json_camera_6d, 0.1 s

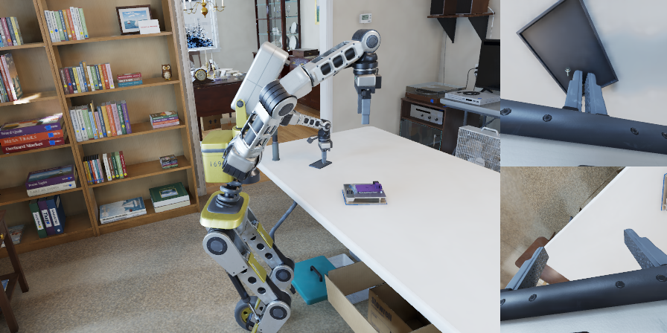R 334 -154 1139, 7 92 37, 16 -38 91, 110. L 419 -33 2178, 8 93 37, -1 -37 93, 6. Base. Camera 1580, -8 -93 -37
{"right": {"position": [0.334, -0.154, 1.139], "rotation": [-0.984, 0.007, 0.179, 0.162, -0.381, 0.910], "gripper": 0.110}, "left": {"position": [0.419, -0.033, 2.178], "rotation": [-0.997, 0.080, 0.017, -0.014, -0.371, 0.928], "gripper": 0.006}, "base": [0.000, 0.000, 0.000]}

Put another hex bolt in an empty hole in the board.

{"right": {"position": [0.335, -0.154, 1.140], "rotation": [-0.984, 0.007, 0.179, 0.162, -0.381, 0.910], "gripper": 0.110}, "left": {"position": [0.417, -0.038, 2.176], "rotation": [-0.997, 0.080, 0.017, -0.014, -0.372, 0.928], "gripper": 0.003}, "base": [0.000, 0.000, 0.000]}
